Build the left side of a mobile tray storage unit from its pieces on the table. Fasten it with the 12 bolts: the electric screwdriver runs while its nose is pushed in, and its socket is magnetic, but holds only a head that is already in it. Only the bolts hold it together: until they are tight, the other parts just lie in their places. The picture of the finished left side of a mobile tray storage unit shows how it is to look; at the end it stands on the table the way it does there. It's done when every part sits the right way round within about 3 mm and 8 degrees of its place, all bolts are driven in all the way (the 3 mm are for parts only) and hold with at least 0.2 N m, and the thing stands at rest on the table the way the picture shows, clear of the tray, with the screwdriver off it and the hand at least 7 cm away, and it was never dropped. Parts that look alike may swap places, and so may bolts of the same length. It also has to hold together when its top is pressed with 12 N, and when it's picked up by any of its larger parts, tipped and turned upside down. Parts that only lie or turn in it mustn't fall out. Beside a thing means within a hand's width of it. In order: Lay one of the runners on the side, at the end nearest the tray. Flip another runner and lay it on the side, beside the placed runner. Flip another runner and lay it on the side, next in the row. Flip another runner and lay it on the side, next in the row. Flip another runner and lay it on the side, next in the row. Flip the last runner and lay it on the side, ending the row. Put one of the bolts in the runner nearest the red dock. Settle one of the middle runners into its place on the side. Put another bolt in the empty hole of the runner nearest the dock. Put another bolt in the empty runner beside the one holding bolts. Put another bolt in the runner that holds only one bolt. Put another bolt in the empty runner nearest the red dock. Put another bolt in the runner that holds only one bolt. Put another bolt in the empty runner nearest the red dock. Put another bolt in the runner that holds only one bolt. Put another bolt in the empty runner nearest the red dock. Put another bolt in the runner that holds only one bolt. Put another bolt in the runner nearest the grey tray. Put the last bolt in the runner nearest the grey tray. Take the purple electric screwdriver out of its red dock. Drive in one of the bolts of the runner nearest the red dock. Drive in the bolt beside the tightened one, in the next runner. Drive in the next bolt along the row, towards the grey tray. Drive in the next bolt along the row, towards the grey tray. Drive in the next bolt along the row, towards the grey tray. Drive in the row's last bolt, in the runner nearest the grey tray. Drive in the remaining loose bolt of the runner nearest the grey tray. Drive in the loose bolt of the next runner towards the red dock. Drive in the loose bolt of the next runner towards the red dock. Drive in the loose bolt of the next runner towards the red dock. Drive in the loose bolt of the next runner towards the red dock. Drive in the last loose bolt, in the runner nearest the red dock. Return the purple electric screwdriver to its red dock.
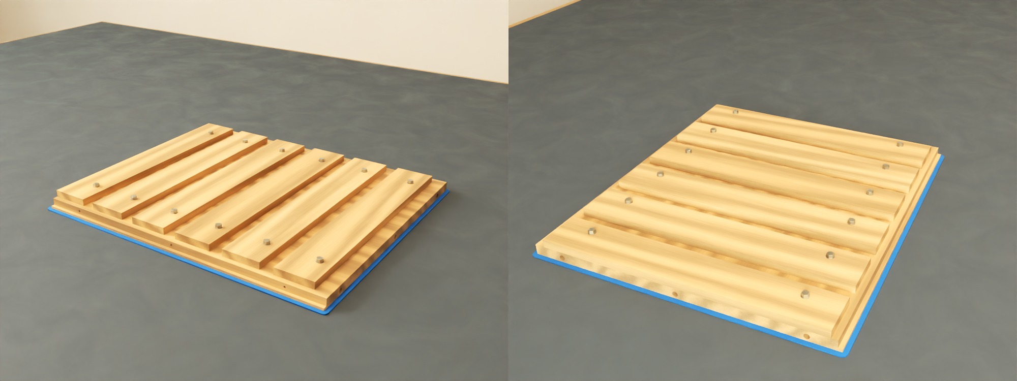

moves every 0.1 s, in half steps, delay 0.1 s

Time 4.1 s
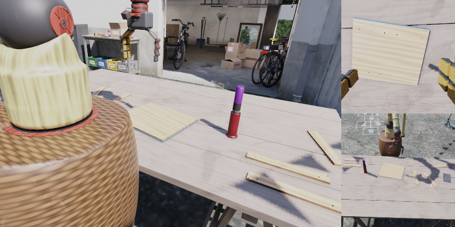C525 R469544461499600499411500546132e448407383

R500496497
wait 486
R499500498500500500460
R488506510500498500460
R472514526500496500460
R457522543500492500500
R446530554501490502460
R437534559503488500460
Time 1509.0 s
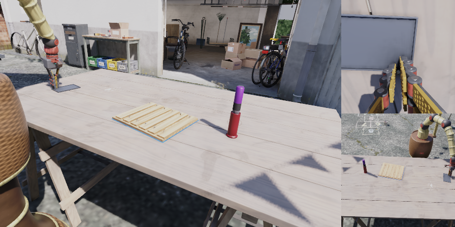C525 R317608566488599508444499417007e326461490

hold
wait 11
R501490494
R501476494
R508460491
R522450482
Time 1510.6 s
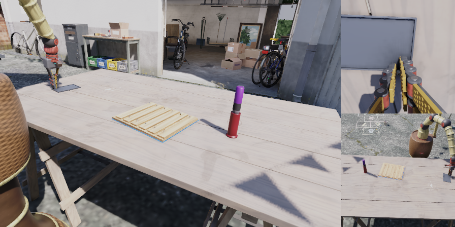C525 R317606565488599508444500417006e326459489

R540444470499502498500
R555440460497504497500
R566448448493508495500
R574464439489514493500
R578480434487520490500
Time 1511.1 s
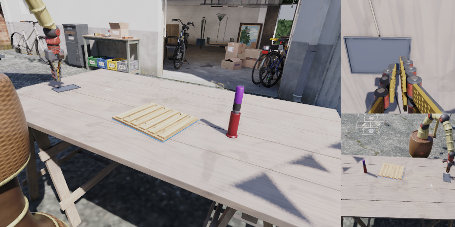C525 R328593557490599507441500419006e331446481

R579488435484524487500
R581492434483524486500
R582494433481524487500
R582498433483524488500
R585498436481526490500
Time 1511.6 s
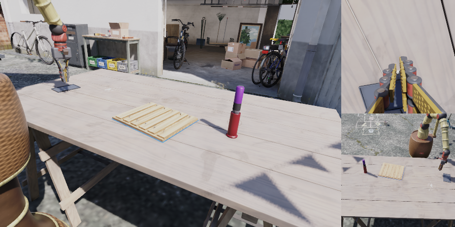C525 R346590542499600497427497431006e339441476

R586498435481526490500
R589500435481524490500
R589502432480524491500
R584502432480526491500
R581498431481526492500
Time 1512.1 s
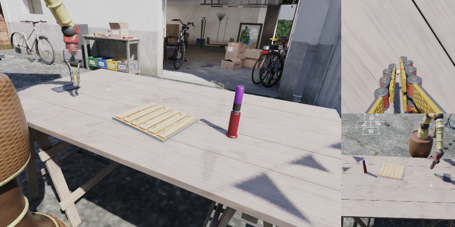C525 R368590526504598481414494450006e349441474

R581494434479526494500
R585492436479526494500
R587494439479526494500
R590498439479524496500
R590502439480524498500
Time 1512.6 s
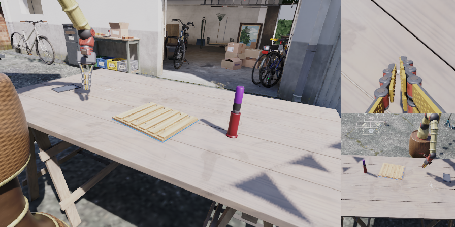C525 R392590507501592461403491476006e363445473

R586504438480526498500
R584502439479526499500
R583502437479526499500
R585504436480524501500
R579508438483520501500
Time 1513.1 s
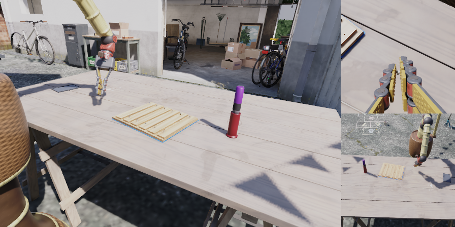C525 R413590493491585447401489499006e380454471

R567512446487514500500
R554518453492510499500
R548522458496506498500
R539522466
R531518477
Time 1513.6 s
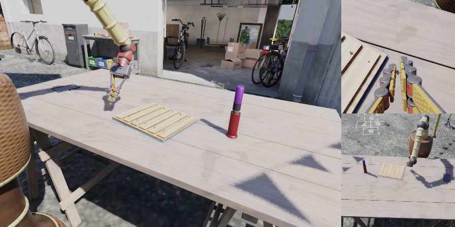C525 R432595478481578440402488516006e395465467

R518510488
R506504495
hold
R497496500
hold
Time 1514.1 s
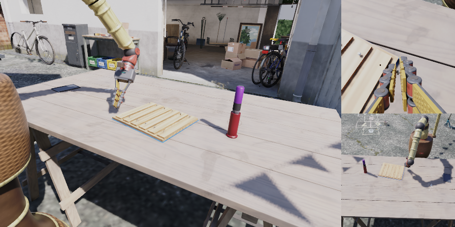C525 R437598475481578440402489516006e398468466

hold
hold
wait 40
R502496496
R511498486
R521498478
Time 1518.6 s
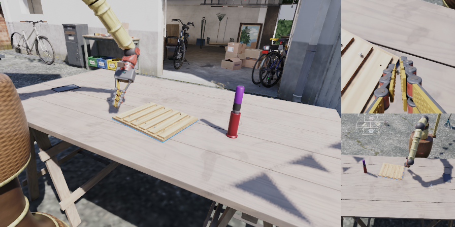C525 R438598475482578440402489516006e398467466

R528496472
R530496473
R521502478499500498500
R510506487
R502506493
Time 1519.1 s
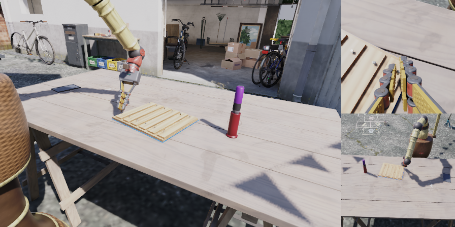C525 R445599469481578440402489516006e402469462

R499502498
hold
hold
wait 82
R499498498
R499502496
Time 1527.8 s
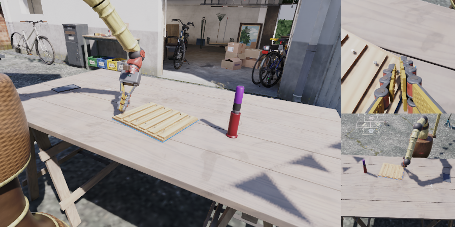C525 R445600468482577439402489516006e402470462

R499506496
R499504498
R498500501
R498498501
hold
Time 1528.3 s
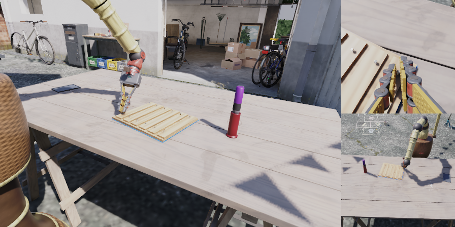C525 R446602468482577439402489516006e403471462

R496498498
R496500498
R496502498
R497496500
hold
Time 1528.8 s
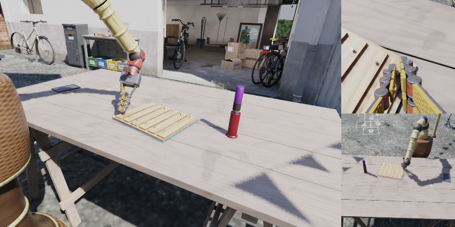C525 R445602468482577439402489516006e403471463

hold
R497496497
hold
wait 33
R496496498
R496494498
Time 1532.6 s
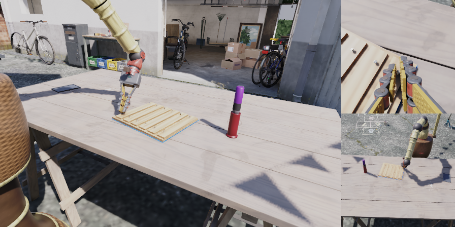C525 R445602468482577439402489516006e403471462

R496492498
R496494498
R496498498
R496500498
R499500498
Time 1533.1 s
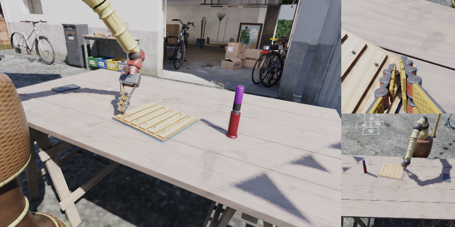C525 R445601468482577439402489516006e403470462

R499500498
R499500498
hold
R497502500
R497496500
hold
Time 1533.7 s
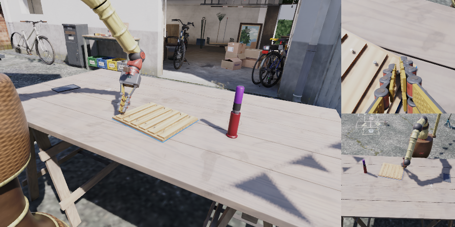C525 R445602468482577439402489516006e403471462

hold
R497496497
hold
hold
hold
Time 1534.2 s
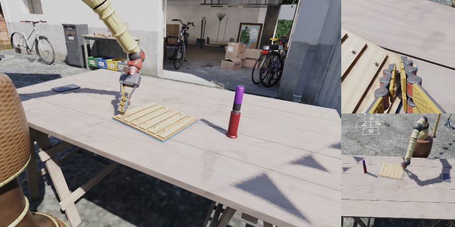C525 R445602468482577439402489516006e403471462

hold
hold
hold
hold
hold
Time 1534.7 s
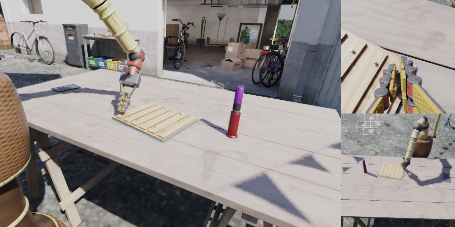C525 R445602468482577439402489516006e403471462

hold
hold
hold
hold
hold
hold
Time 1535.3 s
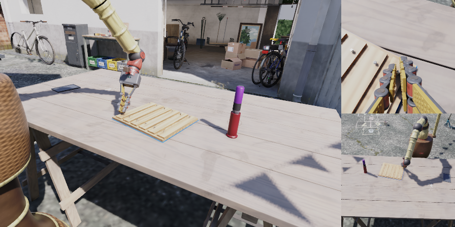C525 R445602468482577439402489516006e403471462

hold
hold
hold
hold
hold
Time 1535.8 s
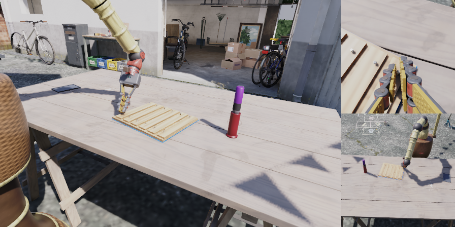C525 R445602468482577439402489516006e403471462

hold
R496494498
R496492498
hold
R497496500
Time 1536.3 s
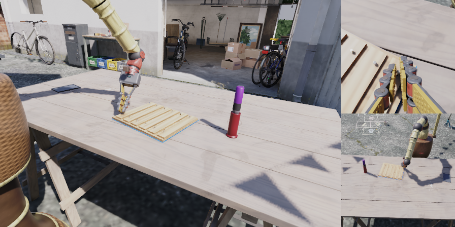C525 R445601468482577439402489516006e403470462

R498498501
R498500501
hold
R497500497
hold
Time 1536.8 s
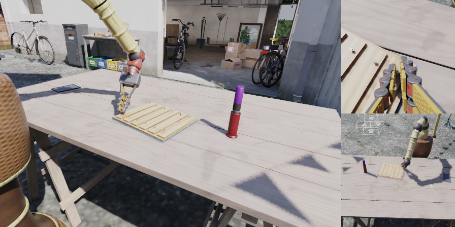C525 R445602468482577439402489516006e403471462

hold
R496500498
R496502498
R496502498
R496500498
